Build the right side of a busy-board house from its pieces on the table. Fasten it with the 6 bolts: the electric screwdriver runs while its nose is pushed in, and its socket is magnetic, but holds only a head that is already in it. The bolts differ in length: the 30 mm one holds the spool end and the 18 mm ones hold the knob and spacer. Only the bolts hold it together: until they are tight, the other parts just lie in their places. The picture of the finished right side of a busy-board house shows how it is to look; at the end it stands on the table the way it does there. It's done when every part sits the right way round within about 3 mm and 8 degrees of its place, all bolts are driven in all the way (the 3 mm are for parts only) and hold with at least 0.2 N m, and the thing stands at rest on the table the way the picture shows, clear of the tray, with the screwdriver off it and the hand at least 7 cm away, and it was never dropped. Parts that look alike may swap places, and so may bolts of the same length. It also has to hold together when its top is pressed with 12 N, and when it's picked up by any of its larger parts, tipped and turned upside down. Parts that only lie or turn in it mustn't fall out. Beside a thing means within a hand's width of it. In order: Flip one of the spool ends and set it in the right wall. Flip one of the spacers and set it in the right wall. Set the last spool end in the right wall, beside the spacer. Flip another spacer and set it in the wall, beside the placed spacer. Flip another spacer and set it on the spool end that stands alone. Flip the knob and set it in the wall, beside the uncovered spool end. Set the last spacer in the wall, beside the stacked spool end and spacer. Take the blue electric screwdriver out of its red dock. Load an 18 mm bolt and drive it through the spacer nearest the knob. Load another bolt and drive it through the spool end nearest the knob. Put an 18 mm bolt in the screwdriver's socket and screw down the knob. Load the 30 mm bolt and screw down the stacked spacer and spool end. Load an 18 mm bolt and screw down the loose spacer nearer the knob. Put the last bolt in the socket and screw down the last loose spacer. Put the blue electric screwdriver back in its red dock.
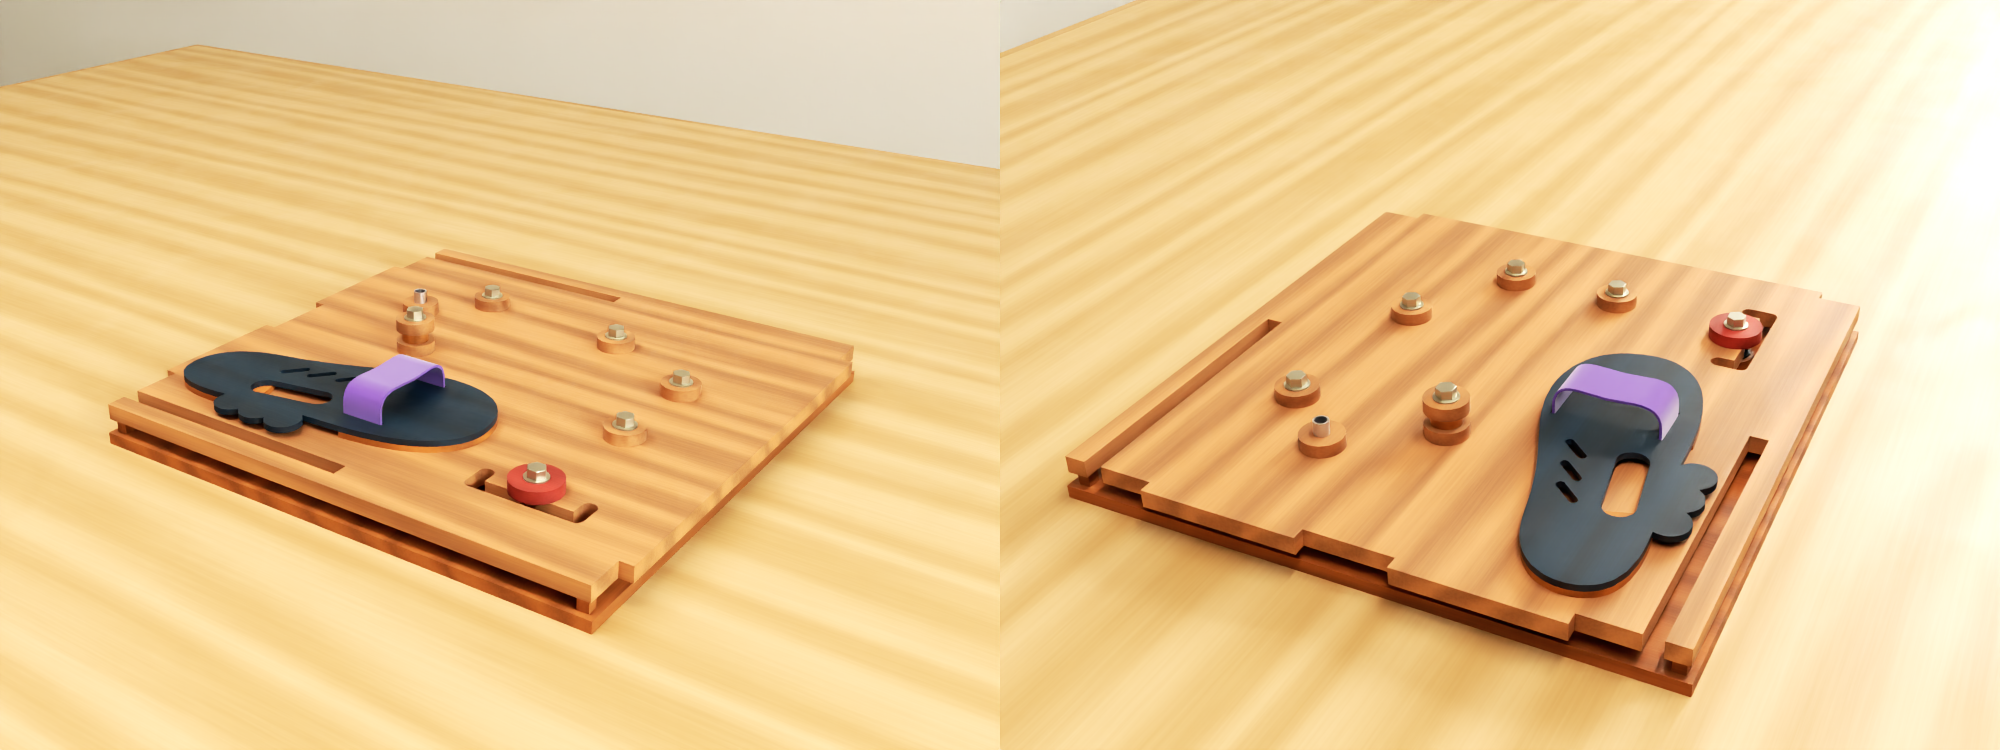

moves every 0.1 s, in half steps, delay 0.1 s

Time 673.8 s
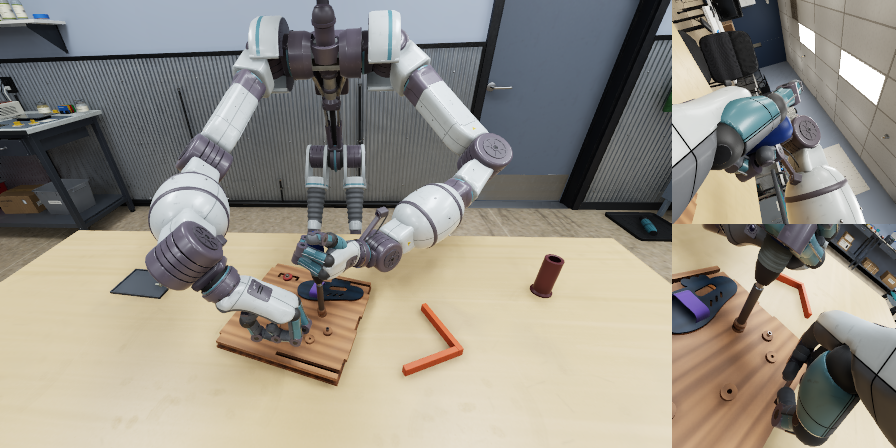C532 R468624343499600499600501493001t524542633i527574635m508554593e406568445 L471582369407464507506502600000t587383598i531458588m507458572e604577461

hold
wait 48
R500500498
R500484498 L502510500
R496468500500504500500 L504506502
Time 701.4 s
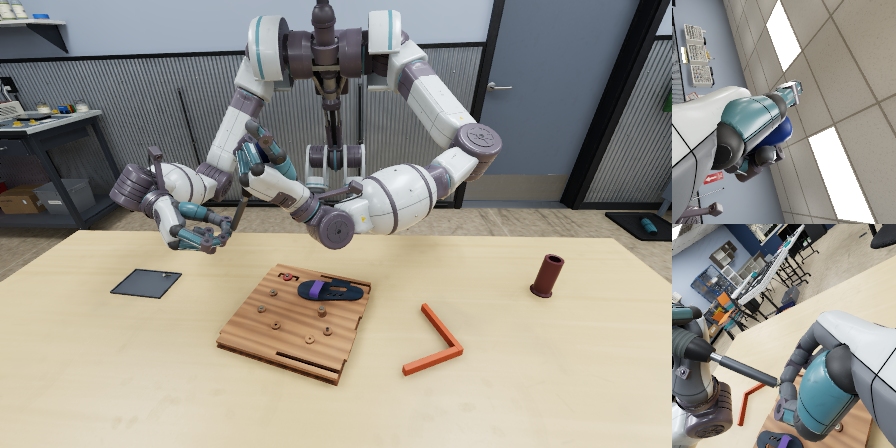C532 R444582374594533510507511401000t524549633i528566635m509555578e381606500 L457531382453427549548526584000t586383598i531458588m507458572e584565440

Rt503513493
hold
hold
hold
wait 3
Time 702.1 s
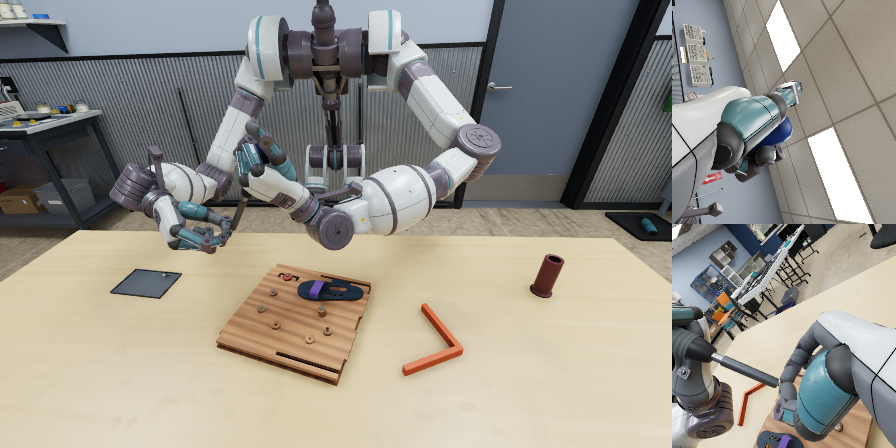C532 R444582374594533510507511401000t524549633i528566635m509555578e381606500 L457531382453427549548526584000t586383598i531458588m507458572e584565440

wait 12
Ri503486490
hold
Rt503513494
hold
hold
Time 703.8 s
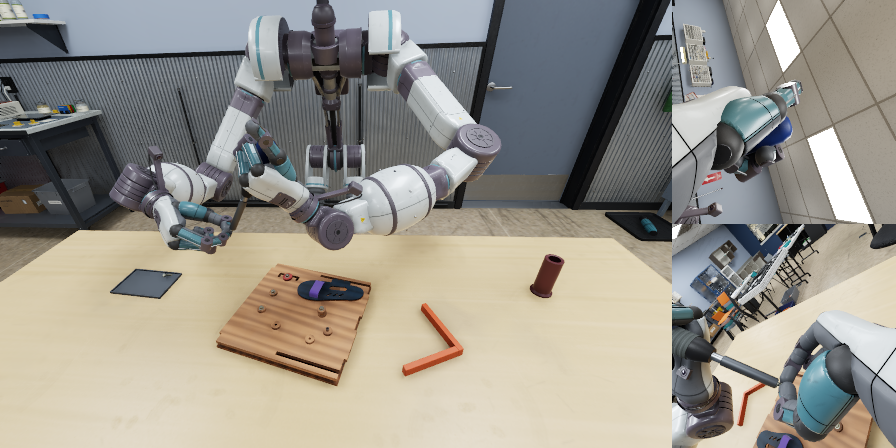C532 R444582374594533510507511401000t524549633i528566635m509555578e381606500 L457531382453427549548526584000t586383598i531458588m507458572e584565440

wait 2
R500504500
R502506498
hold
R502502500
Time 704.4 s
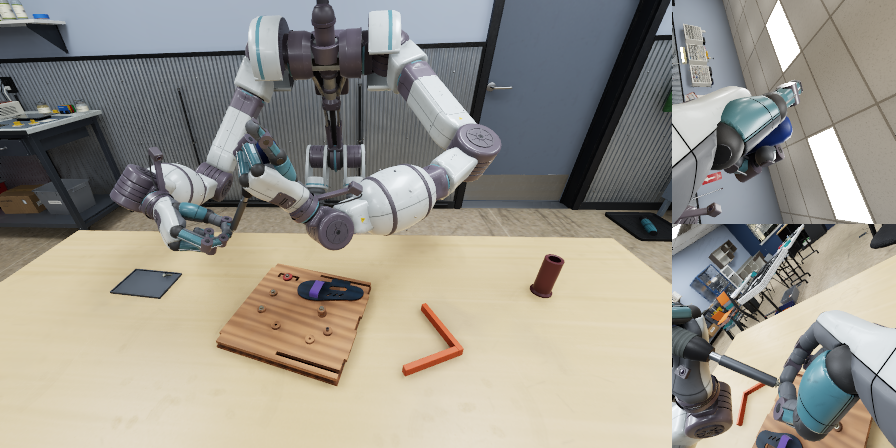C532 R444582374594533510507512401000t524549633i528566635m509555578e382606500 L457531382453427549548526584000t586383598i531458588m507458572e584565440

R502500500
hold
R500496502
R498496502
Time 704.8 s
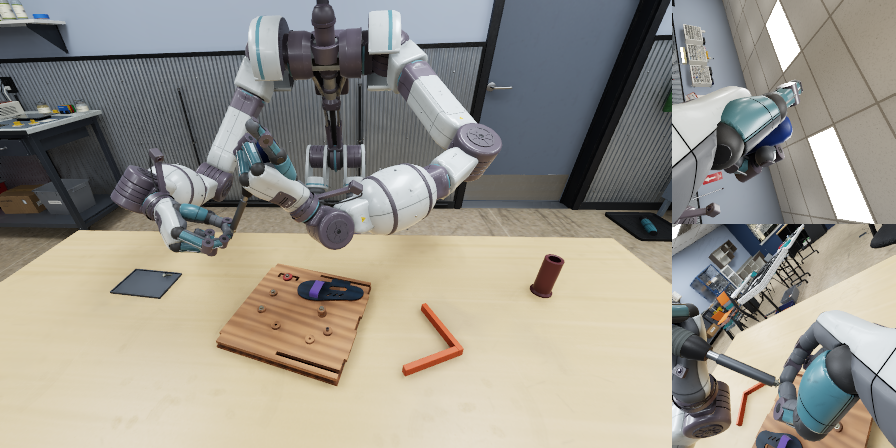C532 R444583374594533510507512401000t524549633i528566635m509555578e382606500 L457531382453427550548526584000t586383598i531458588m507458572e584565440

hold
hold
hold
hold
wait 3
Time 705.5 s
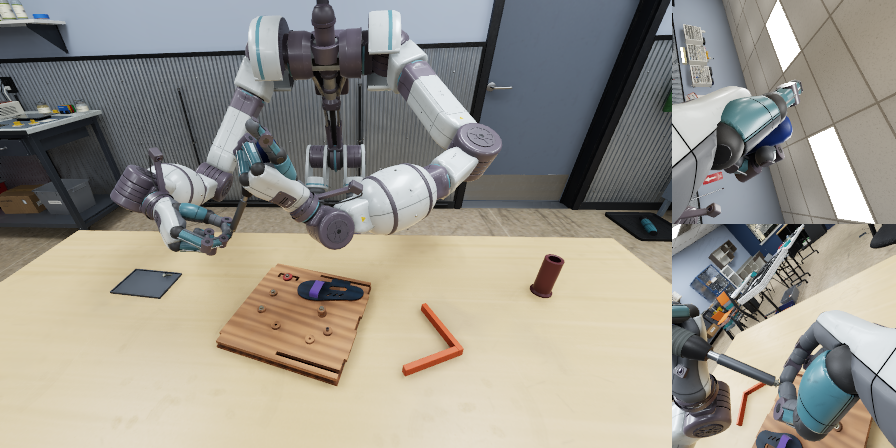C532 R444582374594533510507512401000t524549633i528566635m509555578e381606500 L457531382453427550548526584000t586383598i531458588m507458572e585565440

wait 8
Rt504513494
hold
hold
hold
hold
hold
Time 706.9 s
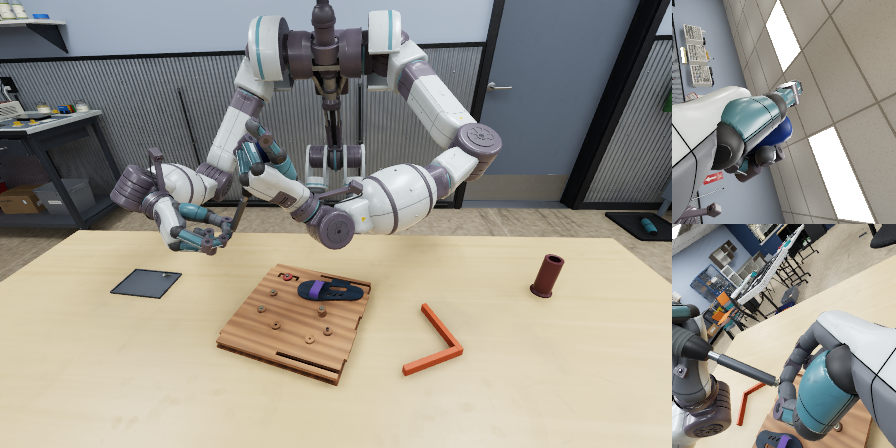C532 R444582374594533510507512401000t525549633i528567635m509555578e381606500 L457531382453427550548526584000t586383598i531458588m507458572e585565440

hold
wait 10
R498500500
R496500500
R496500498
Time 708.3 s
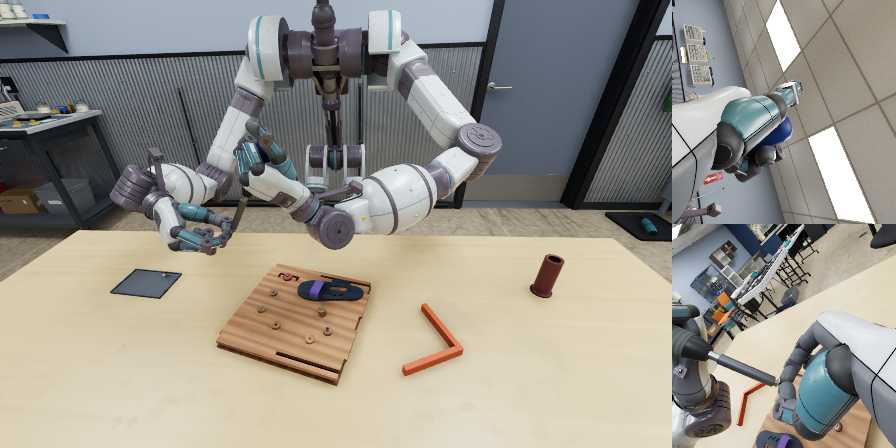C532 R443582374594533510507511401000t525549633i528567635m509555578e381606500 L457531382453427550548526584000t586383598i531458588m507458572e584565440

hold
hold
R502500502
R504498502
R506496502
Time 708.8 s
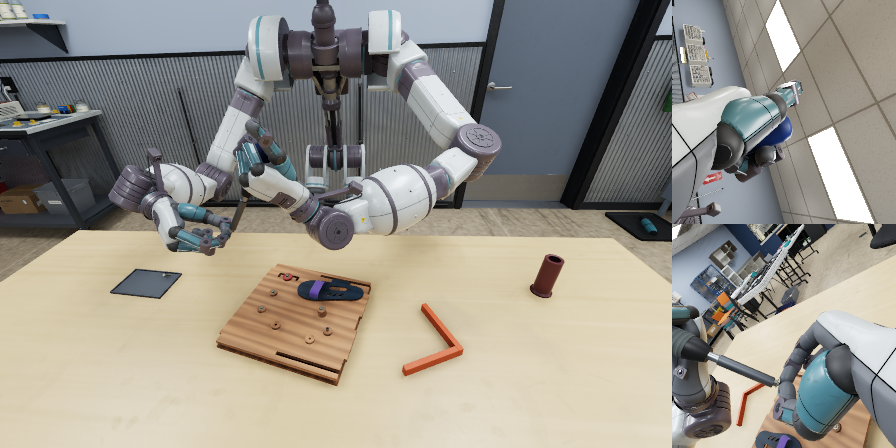C532 R443582374594533510507511401000t525549633i528567635m509555578e381606500 L457531382453427550548526584000t586383598i531458588m507458572e584565440

R506496500
R506496498
R506496496
R508494497
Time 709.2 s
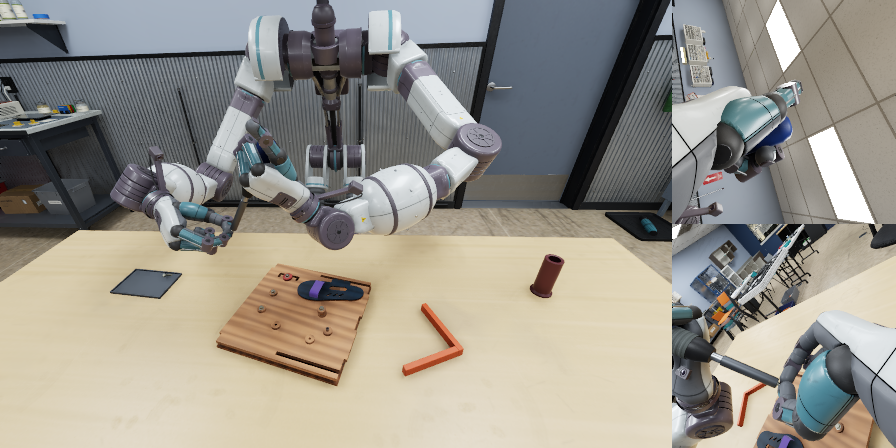C532 R444582374594533510507512401000t525549633i528567635m509555578e382606500 L457531382452427550548526584000t586383598i531458588m507458572e585564440

R508494499
R506494500
R504494500
hold
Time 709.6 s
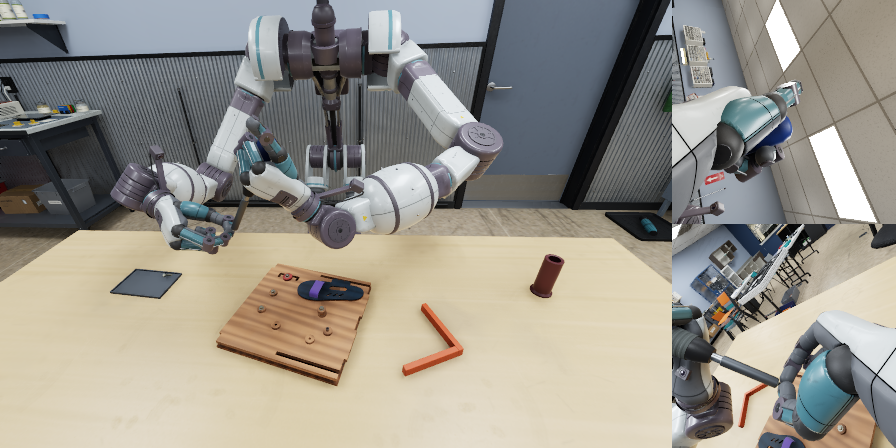C532 R445581373594533510507512401000t525549633i528567635m509555578e382605499 L457530382452428550548526584000t586383598i531458588m507458572e585564440

R502498500
R500498502
R500498502
hold
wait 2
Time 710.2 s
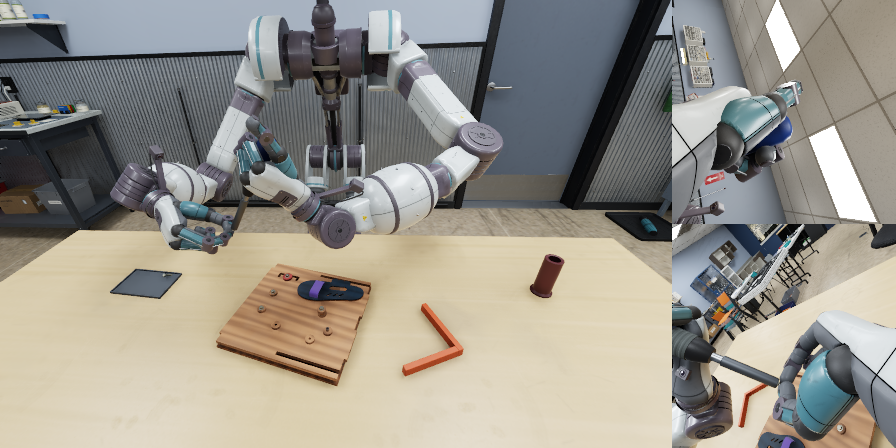C532 R445581373594533510507512401000t525549633i528567635m509555578e382605499 L457530382452428550548526584000t586383598i531458588m507458572e585564440

hold
hold
hold
hold
hold
Ri503485489
hold
Rt503512494
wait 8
Rt502512494
hold
hold
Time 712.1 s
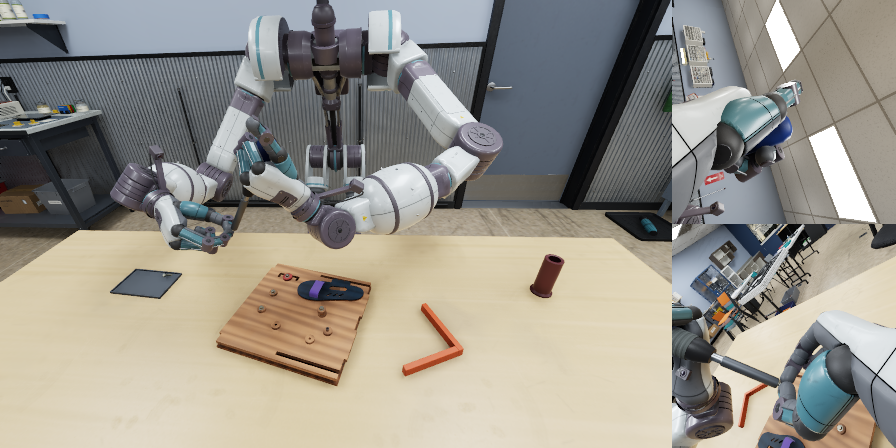C532 R445581373594533510507511401000t525549633i528567635m509555578e382605499 L457530382452428550548526584000t586383598i531458588m507458572e585564440

hold
hold
hold
hold
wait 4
